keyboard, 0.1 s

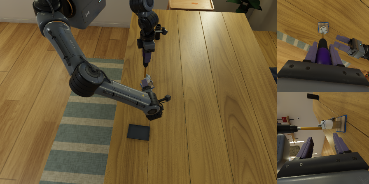R 42 808 614, -13 31 94, 31 92 -26, 60. L 41 672 698, 0 100 0, 24 0 -97, 35. Base. Camera 918, 0 81 58, 100 0 0

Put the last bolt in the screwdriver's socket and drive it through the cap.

L> r3 x9
